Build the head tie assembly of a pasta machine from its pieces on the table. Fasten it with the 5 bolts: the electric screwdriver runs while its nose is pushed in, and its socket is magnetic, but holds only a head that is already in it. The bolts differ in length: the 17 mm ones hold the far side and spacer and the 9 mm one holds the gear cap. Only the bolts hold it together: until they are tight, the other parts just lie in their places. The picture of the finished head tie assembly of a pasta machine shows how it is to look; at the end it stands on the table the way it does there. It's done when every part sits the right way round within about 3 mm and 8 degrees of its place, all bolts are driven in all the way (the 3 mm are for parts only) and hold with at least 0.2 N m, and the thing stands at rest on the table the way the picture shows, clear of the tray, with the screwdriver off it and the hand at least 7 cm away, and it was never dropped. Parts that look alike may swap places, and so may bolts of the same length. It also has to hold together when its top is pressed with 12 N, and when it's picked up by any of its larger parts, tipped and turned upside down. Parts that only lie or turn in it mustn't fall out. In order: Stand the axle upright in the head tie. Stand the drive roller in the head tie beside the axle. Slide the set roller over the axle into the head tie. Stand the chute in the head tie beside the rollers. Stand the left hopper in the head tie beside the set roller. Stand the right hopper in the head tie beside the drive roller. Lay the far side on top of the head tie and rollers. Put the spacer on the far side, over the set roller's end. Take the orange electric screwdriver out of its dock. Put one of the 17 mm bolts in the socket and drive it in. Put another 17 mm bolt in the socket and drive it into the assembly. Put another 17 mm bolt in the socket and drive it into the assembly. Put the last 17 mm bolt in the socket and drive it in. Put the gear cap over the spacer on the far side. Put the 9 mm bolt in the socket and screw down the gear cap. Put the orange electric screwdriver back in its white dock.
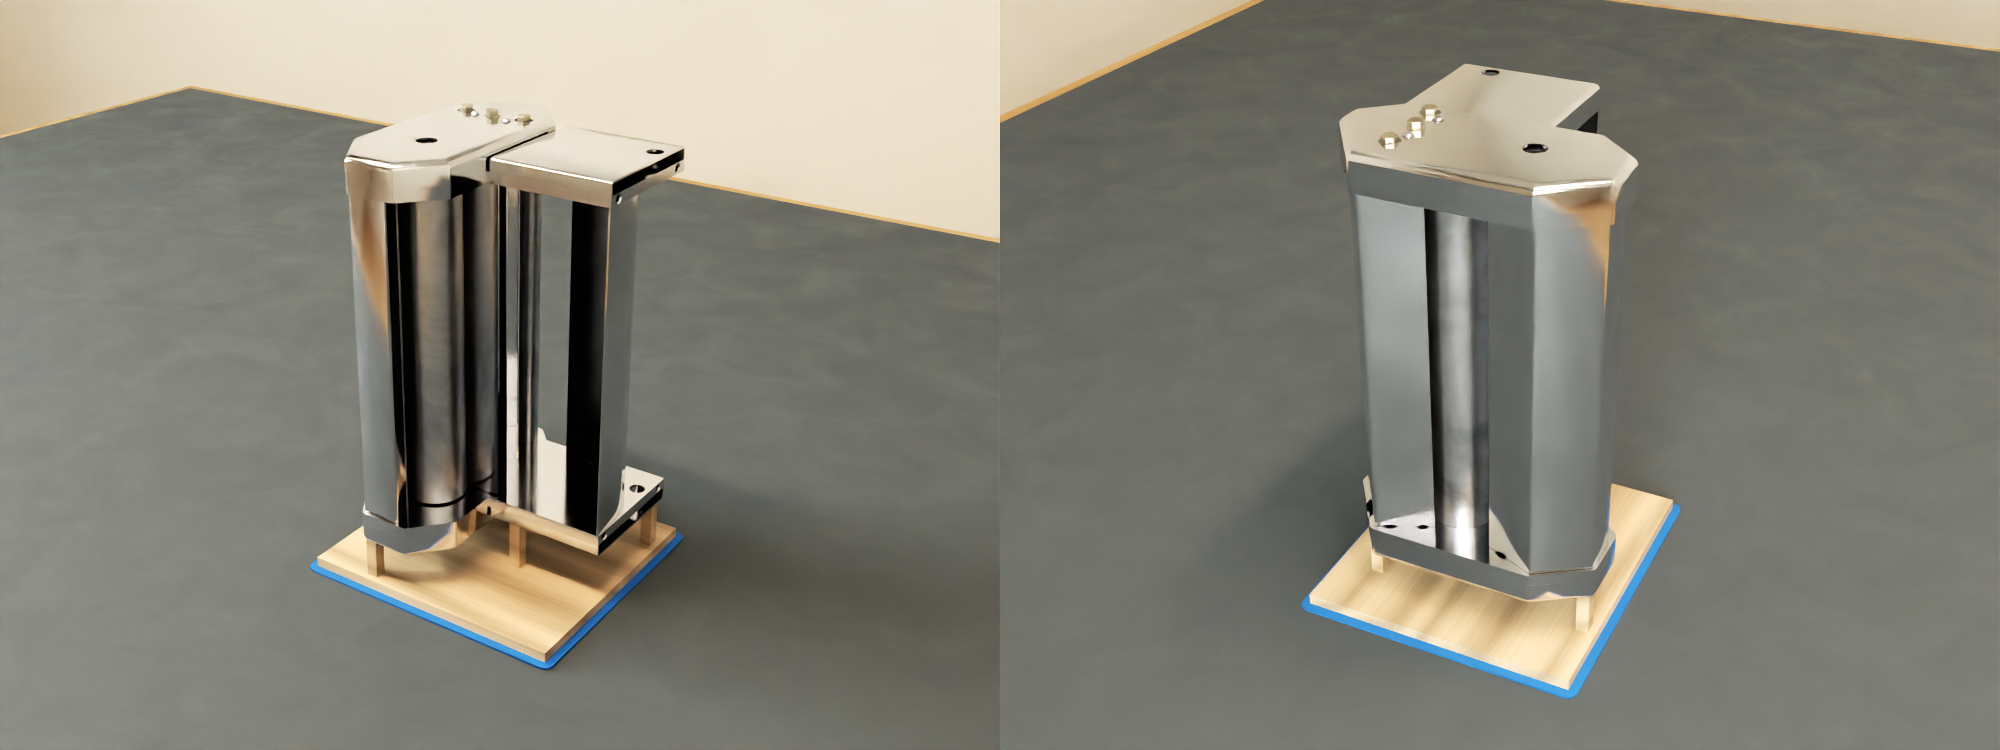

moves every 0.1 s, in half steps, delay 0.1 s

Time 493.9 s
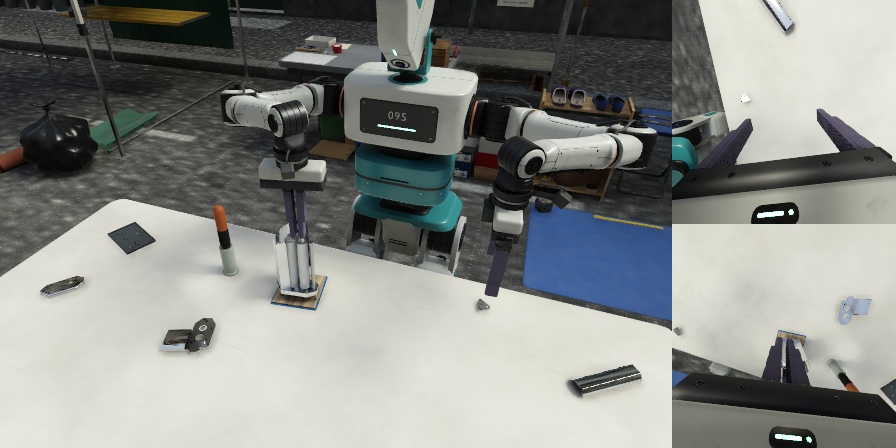C535 R474649460501600499401501516008e438599524 L579659437499600500474500403120e644603469

L539516484500464500500
L539516484500464500500
L539516487500464500500
L538514489499464498500
L536514487499464498500
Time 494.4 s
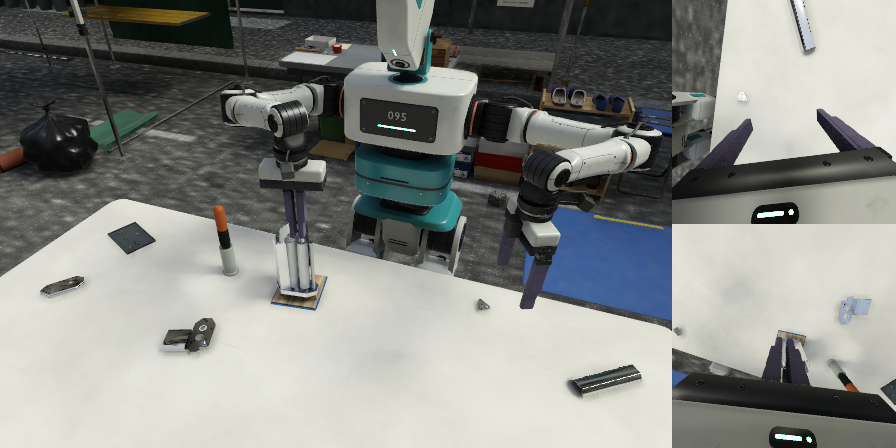C535 R474649460501600499401501516008e438599524 L589663434499600500510500400120e651606474

L536514487500464500500
L534514487500464500500
L531514487500464500500
L534516487500464500500
L535518488500464500500
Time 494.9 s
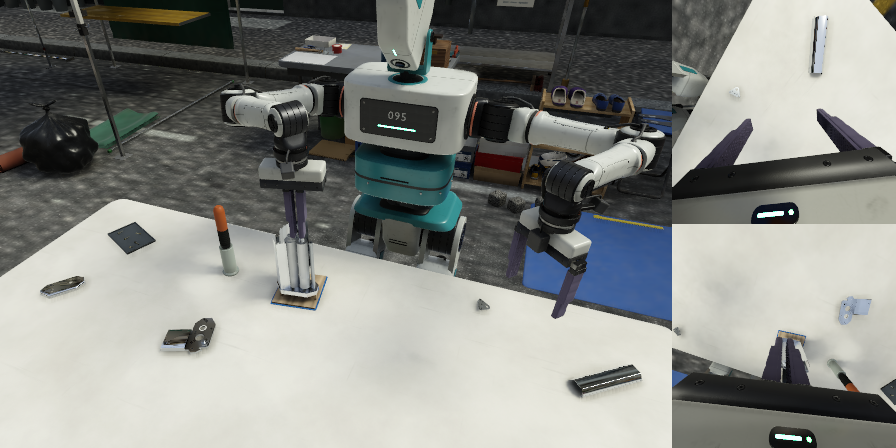C535 R474649460501600499401501516008e438599524 L599667431499600500544500410120e655608478

L535516488500462497500
L534514487500464497500
L534514487500464500500
L535514488500464500500
L532514488499464498500
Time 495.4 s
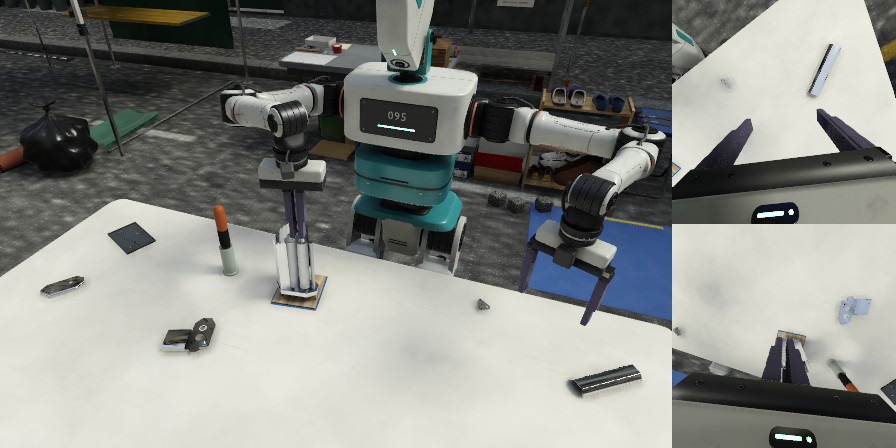C535 R474649460501600499401501516008e438599524 L608672427500600500573500431120e658610481

L531514487499464498500
L532514485500464500500
L534516484500464500500
L534518487500464500500
L532516488499464498500
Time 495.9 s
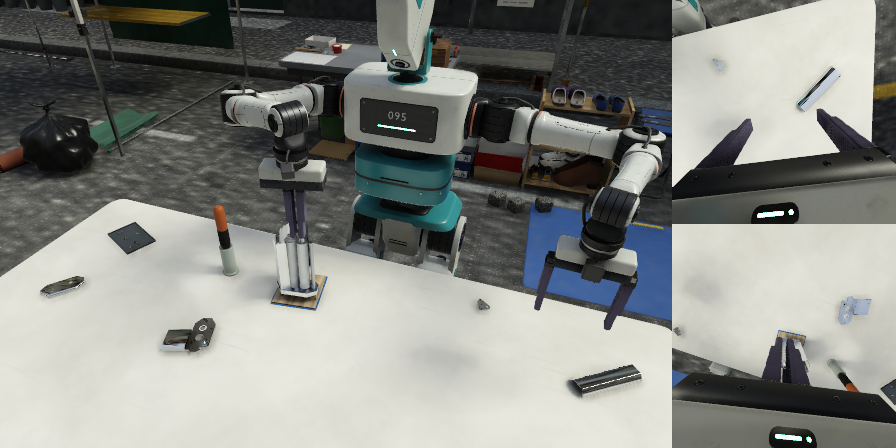C535 R474649460501600499401501516008e438599524 L617676424500600500592500461120e660612483

L532514488497464500500
L532514488498464501500
L531516489500464500500e504496505
L529516488499462498500
L526516488499464498500
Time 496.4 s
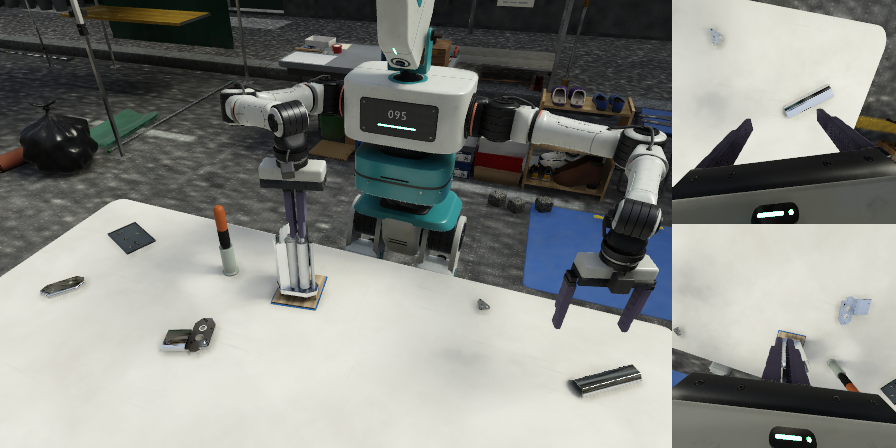C535 R474648460501600499401501516008e438598524 L626680421500600500600500496120e662612485

L528516489500464500500
L526514488500464500500
L525514489500464500500
L523516490499464498500
L525518492499464498500
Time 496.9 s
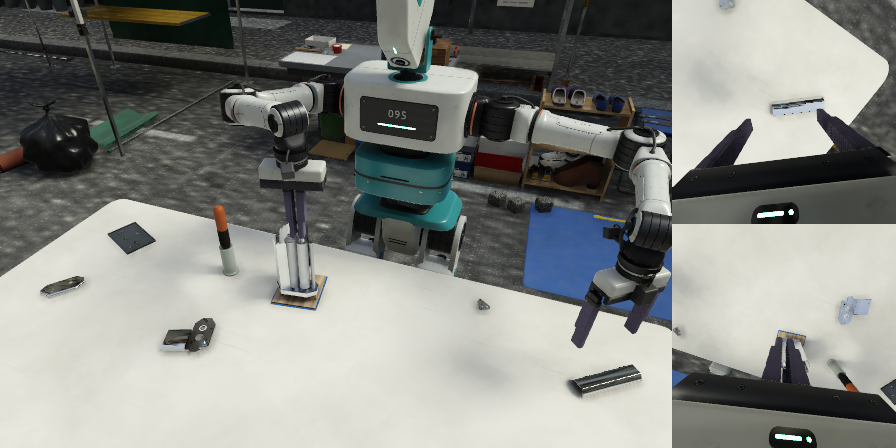C535 R474649460501600499401501516008e438598524 L633685417500600500595500531120e662613486

L525518492500464500500
L523518493500464500500
L520518493499464498500
L519518494499464498500
L519518494500464500500
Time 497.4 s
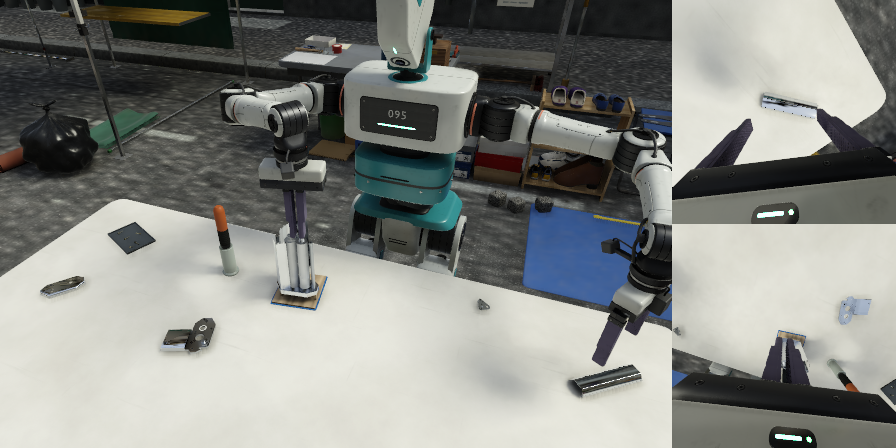C535 R474649460501600499401501516008e438598524 L639690415501600500578499562120e662614486

L516520494500464500500
L512522495500464500500
L509522498500464500500
L507524499500468500500
L503530500499478498500
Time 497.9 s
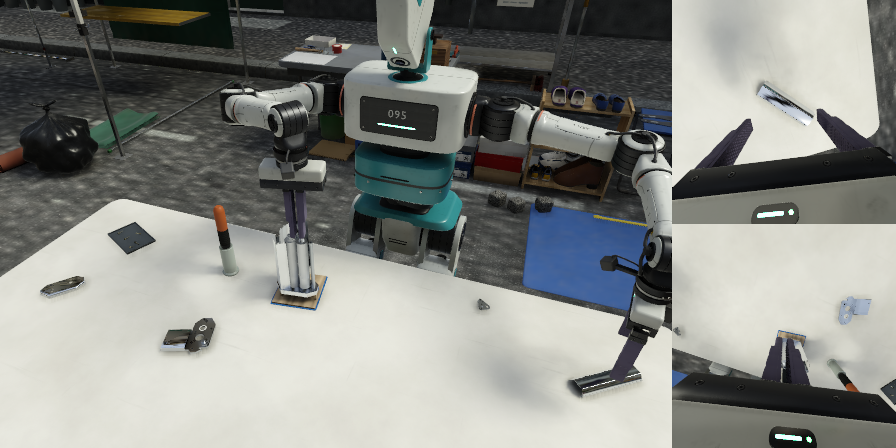C535 R474649460501600499401501516008e438598524 L642696414501600500552499585120e661615485

L500526500499488498500
L499514498
hold
hold
hold
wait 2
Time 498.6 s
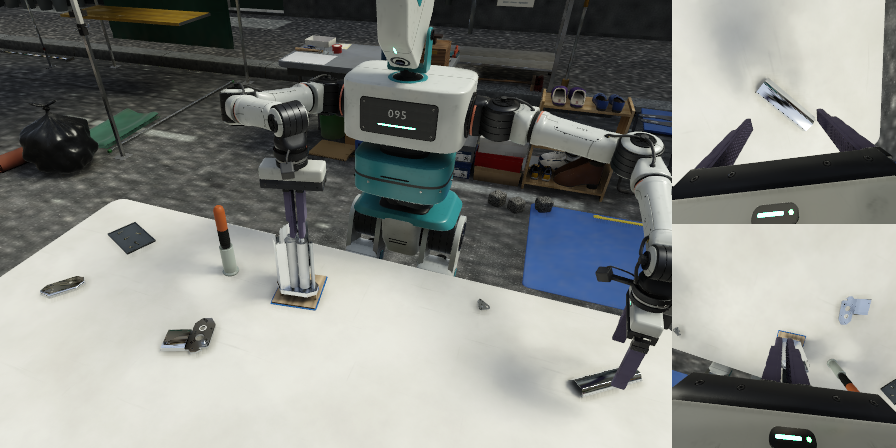C535 R474649460501600499401501516008e438598524 L642700414501600500545500589120e661616484

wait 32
L498500501500502500497
L498502501500514500500
L501504502501528502507
L501504502501534502500
L501504502500536500500
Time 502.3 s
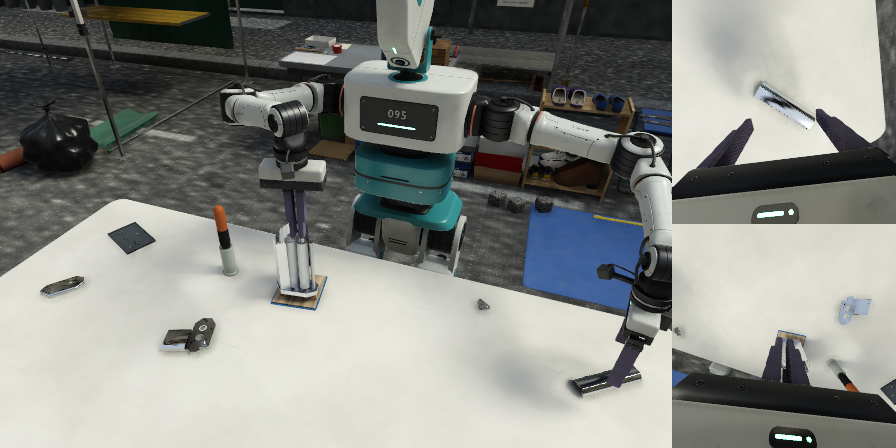C535 R474649460501600499401501516008e438598524 L642701414501600500558499582117e661616484

L501506502500536500500
L500506503500534500500
L498504501500534500500
L501504502500536500500
L501504502498536501500
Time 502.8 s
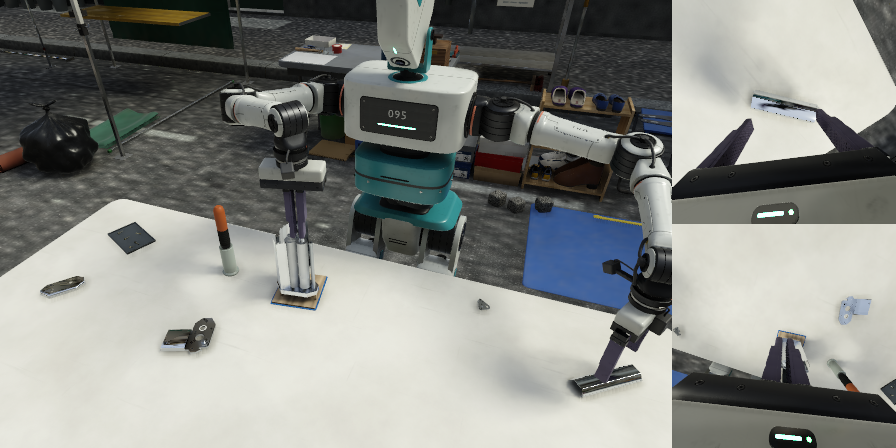C535 R474649460501600499401501516008e438598524 L643702415501600500582499557117e661616485

L500504503498534501500
L498502501500534500500
L498502501500536500500
L500504503500536500500
L500506503500534500500
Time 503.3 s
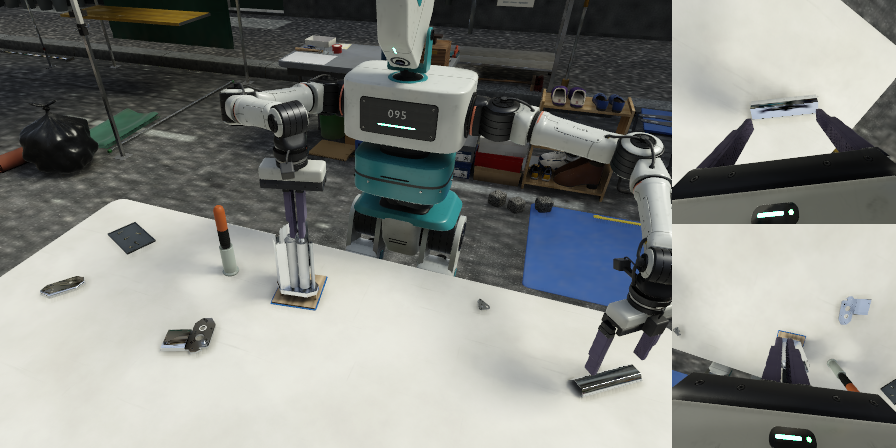C535 R474649460501600499401501516008e438598524 L643703415500600499597500526117e661617485

L500506500501534502500
L500504500501534502500
L498504501500534500500
L497506503500536500500
L500508503500536500500
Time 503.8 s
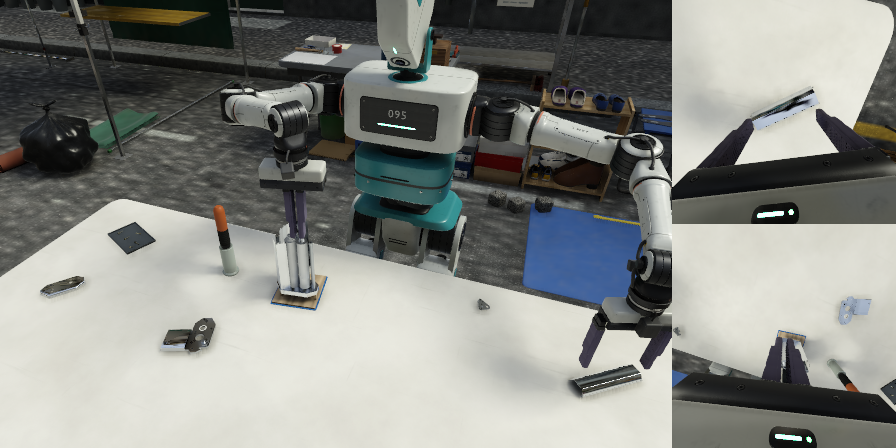C535 R474649460501600499401501516008e438598524 L643704416500600500600500492117e661617485

L501508502500534500500
L500508500500534500500
L500508500500534500500
L500510500500536500500
L502512499500534500500
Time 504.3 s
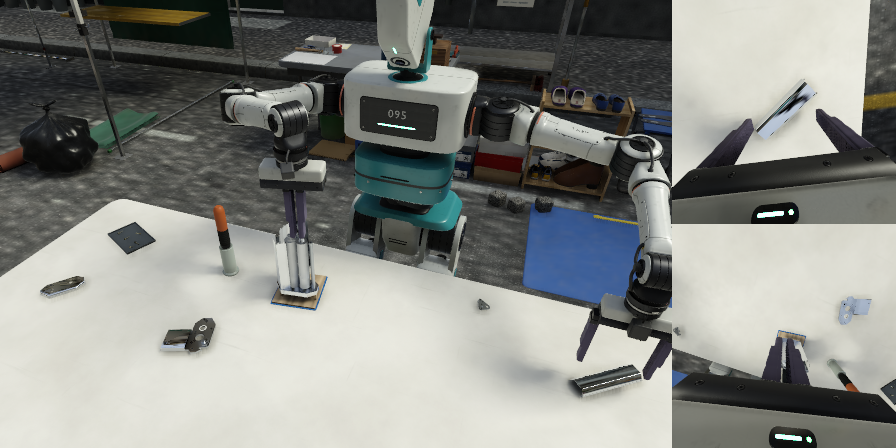C535 R474649460501600499401501516008e438598524 L643707416500600500591500459117e661618485

L500518500500524500500
L500522500500514500500
L500516500500506500500
L500506500500502500500
hold
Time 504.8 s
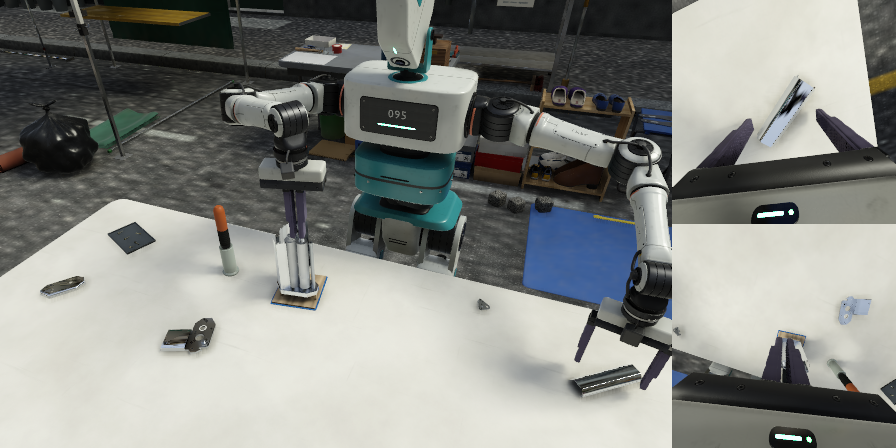C535 R474649460501600499401501516008e438598524 L644711416500600500583500444117e660619484

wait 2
L498506501
L500522503e495498494
L500534503
L498530501
L498522501
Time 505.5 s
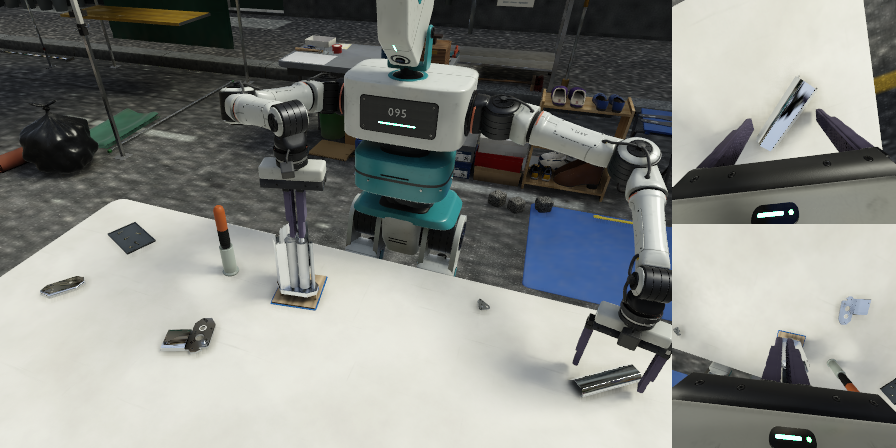C535 R474649460501600499401501516008e437598524 L643715416500600500583500444117e659619483

L498514501
L500510500499494498500
L500504500499482498500
L500500500500474500500
L500500500500472500500
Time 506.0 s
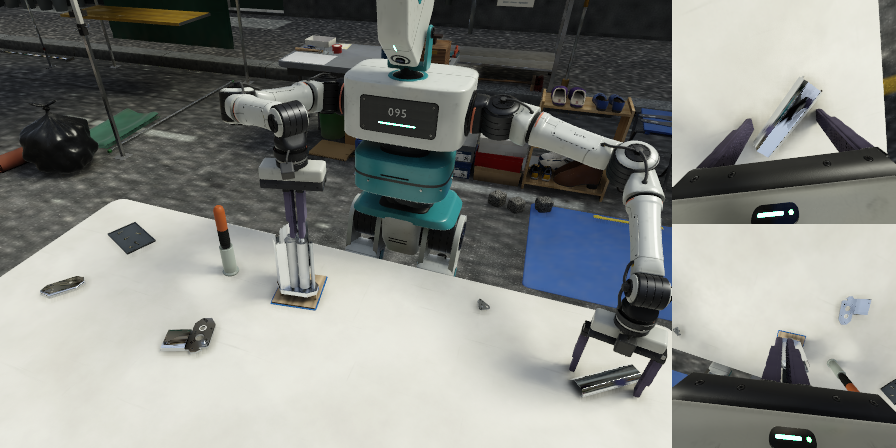C535 R474649460501600499401501516008e437598524 L643719417501600500586499449117e658620482

L500500500500472500500
L500498500500472500500
L501500502500472500500
L501500502500472500500
L500500500500472500500
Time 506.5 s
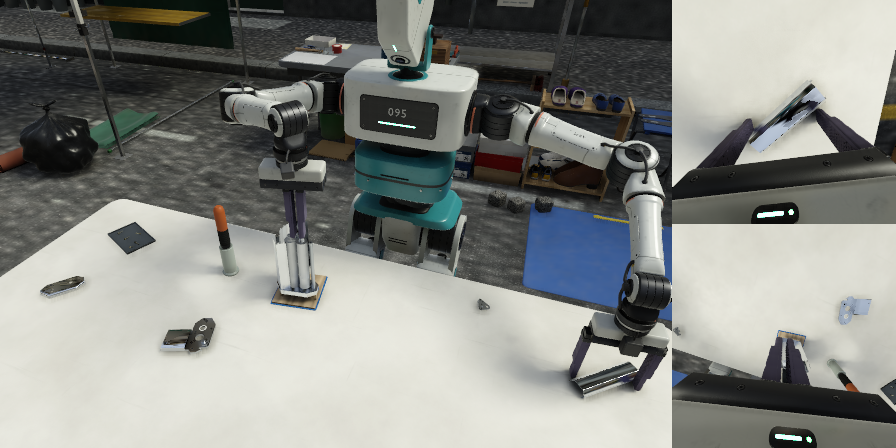C535 R474649460501600499401501516008e437598524 L643719417501600500597499475117e659620482

L499500498500472500500
L500500500500470500500
L500500500500470500500
L500500500500472500500
L500502500500472500500
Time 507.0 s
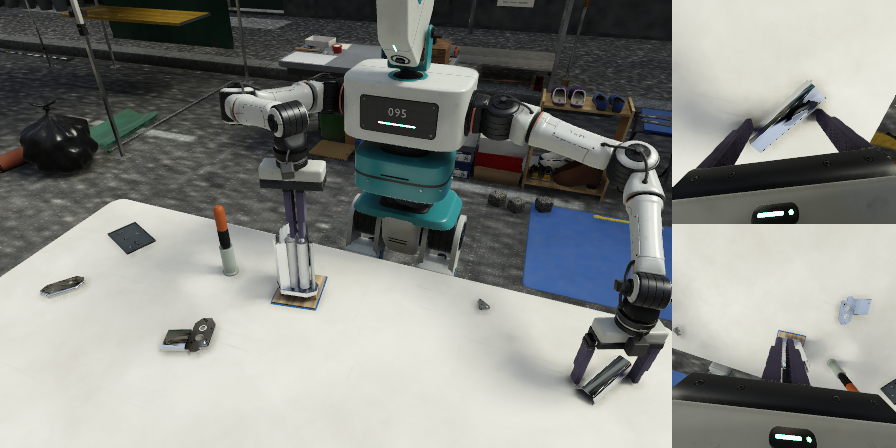C535 R474649460501600499401501516008e437598524 L643719417500600500600500503117e659620482

L500502500500472500500
L500502500500472500500
L500500500500472500500
L500500500500472500500
L500502500500472500500
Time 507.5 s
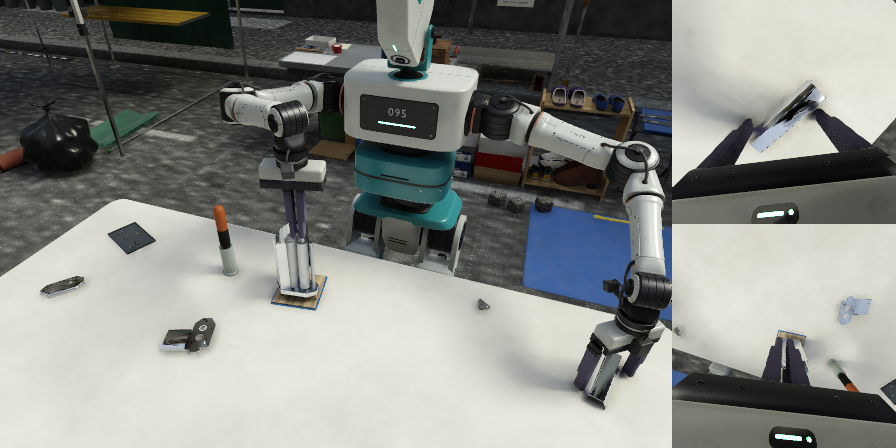C535 R474649460501600499401501516008e437598524 L642719417500600500596500530117e659620482

L500502500500472500500
L502500499499478498500
L502498499499488498500
L500492500
L500486500
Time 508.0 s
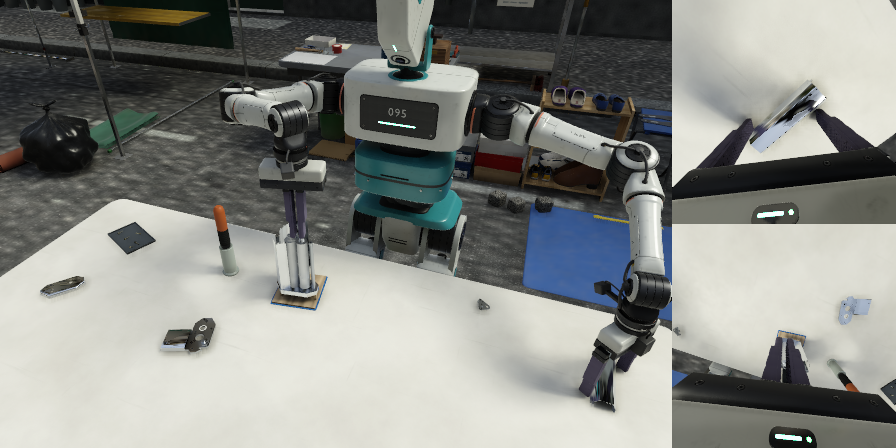C535 R474649460501600499401501516008e437598524 L642719417501600500587500549117e659620483

L500478500
L500470500
L500472500
hold
L500498500
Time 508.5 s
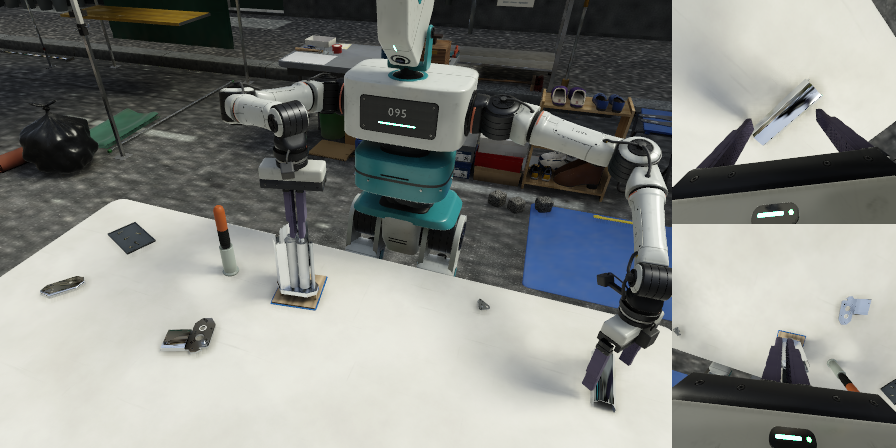C535 R474649460501600499401501516008e437598524 L642713417501600499587500549117e660619484

hold
hold
L500498500501500502509
L501482502
L501460502
L501450502
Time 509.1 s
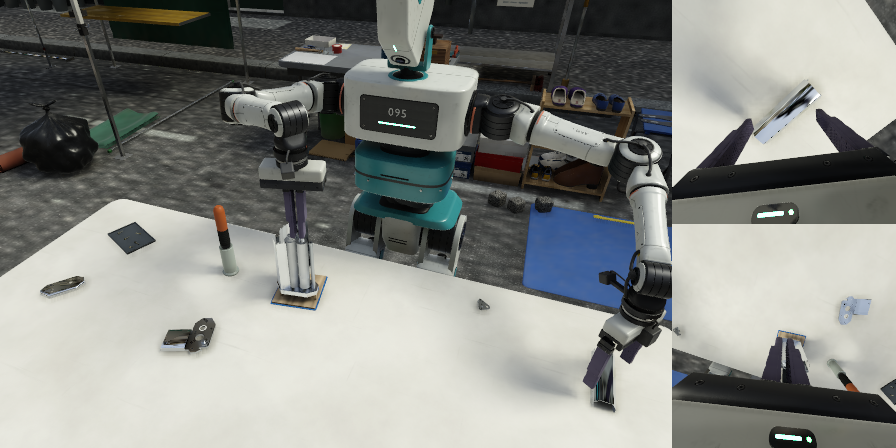C535 R474649460501600499401501516008e437598524 L642711417500600500587500549117e661618484

L498452501
L499466498
L499482498
L500492500
L500498500
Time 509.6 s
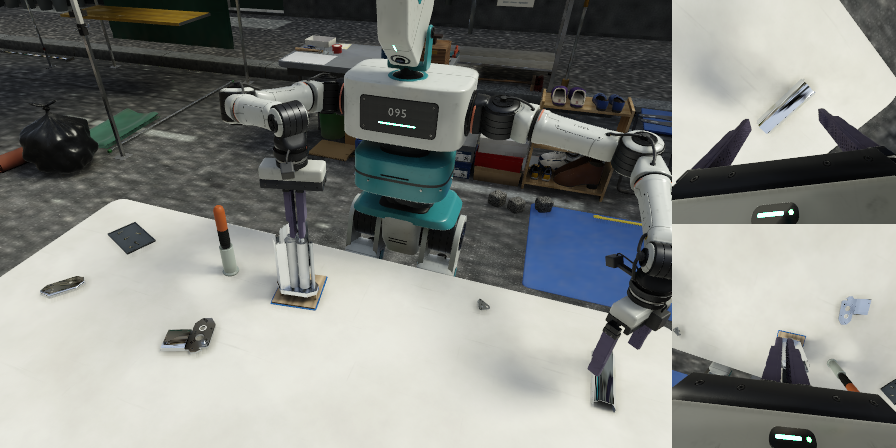C535 R474649460501600499401501516008e437598524 L642700417500600500587500549126e662616486

hold
hold
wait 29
L500500500500500500460
L494502487500510500460
L485504471500524500460
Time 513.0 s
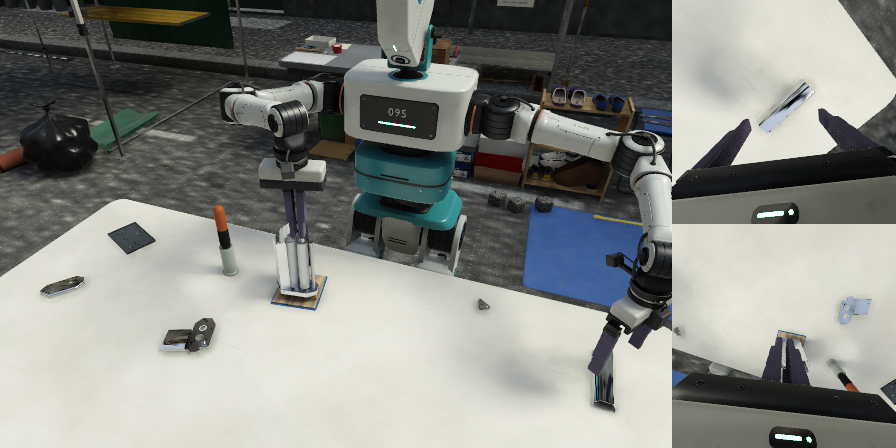C535 R474649460501600499401501516008e437598524 L642700417500600500587500549126e662616486

L481502463500532500500
L483498465499534498500
L484496466499534498460
L485494468499534498460
L485498468500534500460
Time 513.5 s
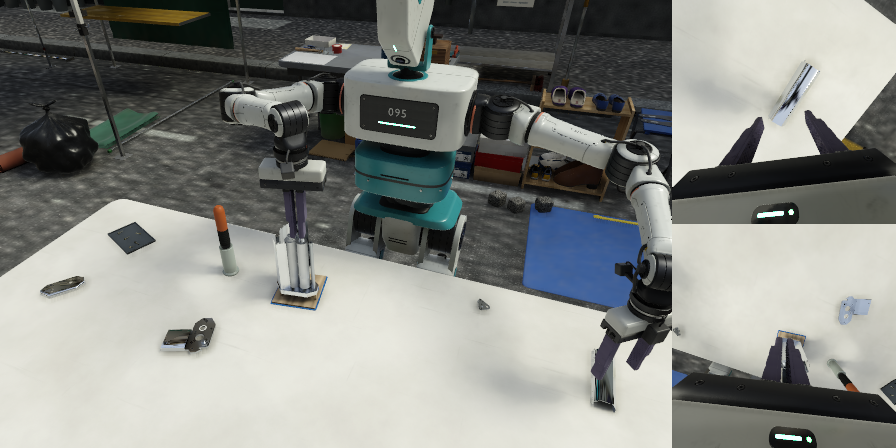C535 R474649460501600499401501516008e437598524 L638700408500600500597500523069e655618478

L485502471500534500465
L486506472500534500500
L489508472497534500500
L489512475497534500500
L487514479500534500500
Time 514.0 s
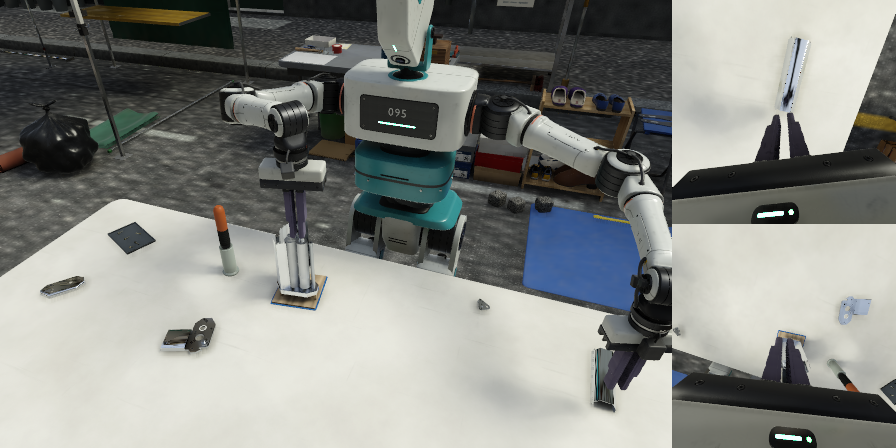C535 R474649460501600499401501516008e437598524 L635701400500600500599500489013e647620471

L489520481500534500500
L491528481499534498500
L497532487499526498500
L500534494500514500500
L500524497500506500500
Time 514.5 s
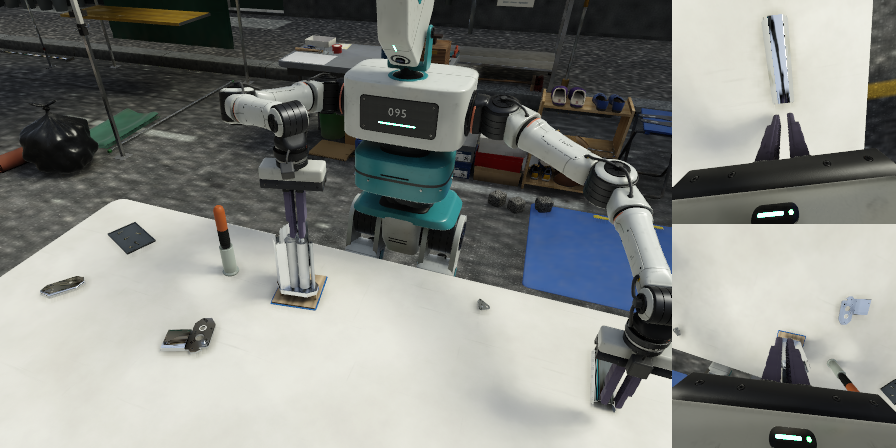C535 R474649460501600499401501516008e437598524 L632707395501600500591499460013e640624467

L500510500
L500502500
hold
hold
L500502500
L499518498
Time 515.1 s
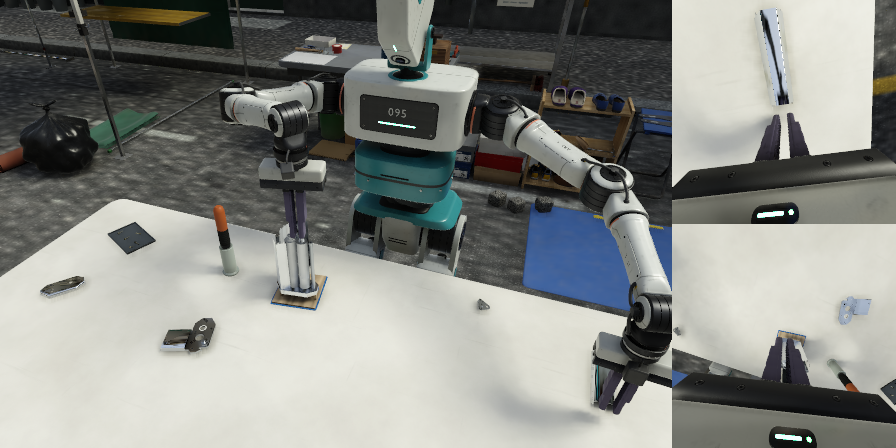C535 R474649460501600499401501516008e437598524 L633711395501600500590499457013e638625466

L496534498
L497534500498500501500
L502526499
L503520500
L501516502
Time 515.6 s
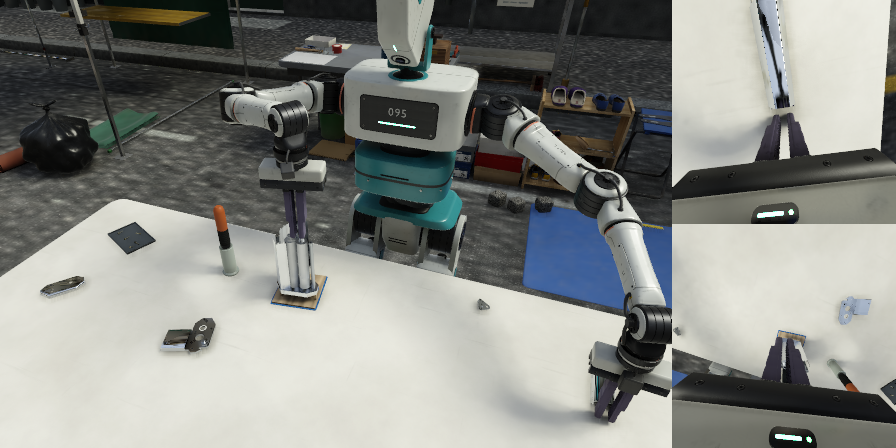C535 R474649460501600499401501516008e437598524 L632718394500600499590499457013e636628465

L506508510
L513502521
L518500530
L519500534501498502500
L521500537
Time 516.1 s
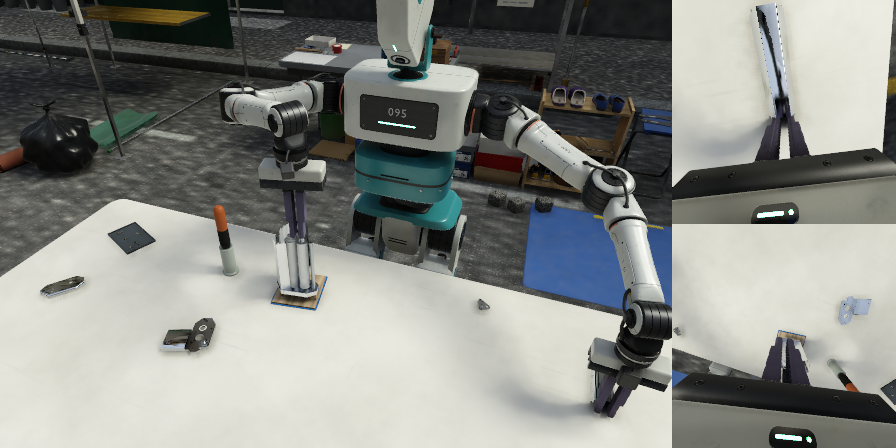C535 R474649460501600499401501516008e437598524 L635719399501600499590499457013e641628469

L521500540500498500500
L522502544
L523500548
L525500553501498502500
L526498554
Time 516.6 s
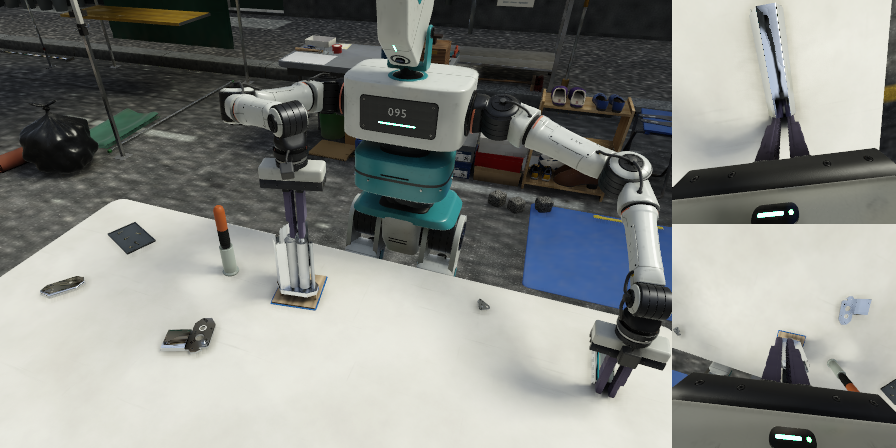C535 R474649460501600499401501516008e437598524 L641719411501600499591499459013e654624478

L525498553501498502500
L522498550
L522500550500498500500
L522500553
L522500550501498502500
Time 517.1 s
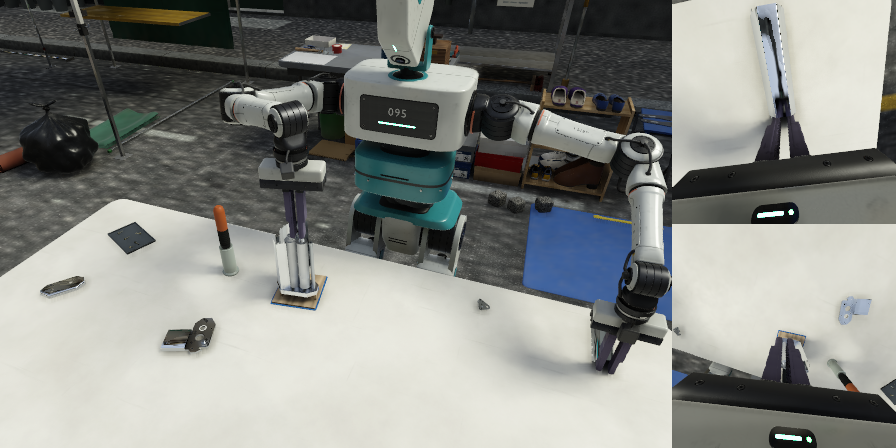C535 R474649460501600499401501516008e437598524 L648719426500600499592499461013e664619489

L522502547
L518504542502498499500
L518504542502498499500
L518500540
L517500535501498502500
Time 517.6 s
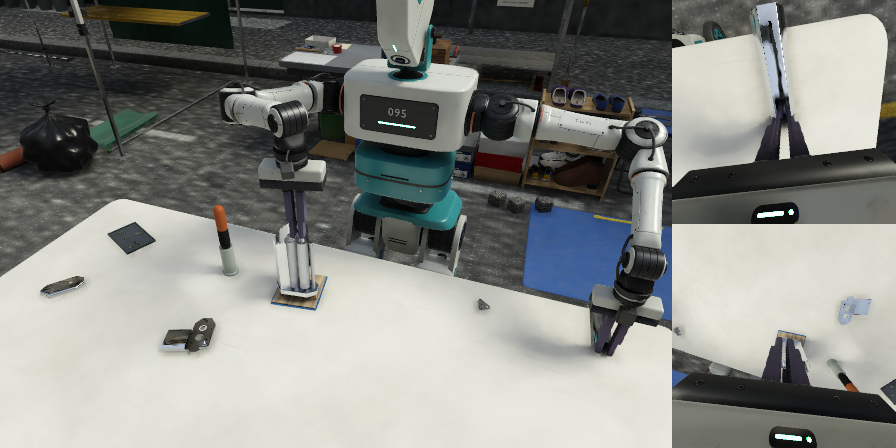C535 R473649460501600499401501516008e437598524 L653719438501600499593499462013e670614499

L507500518
L500496503
L499488498
L502478499
L502470499
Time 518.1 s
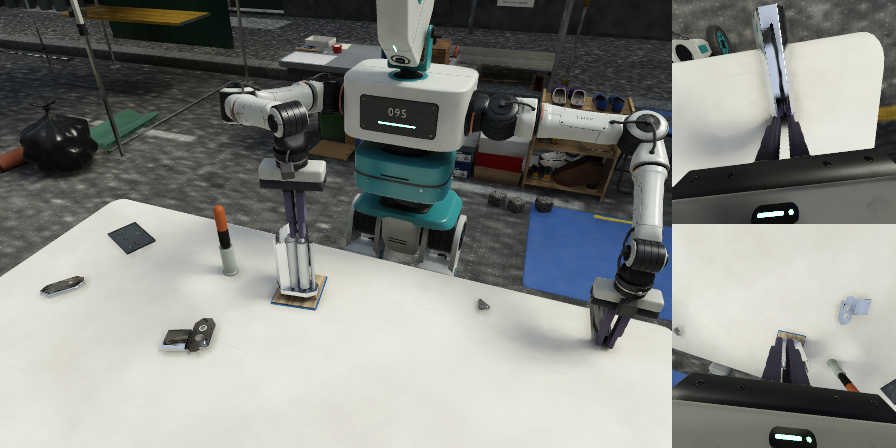C535 R474649460501600499401501516008e437598524 L655718442500600499593500463013e671611502

L499470498
L500482500
hold
L500498500
hold
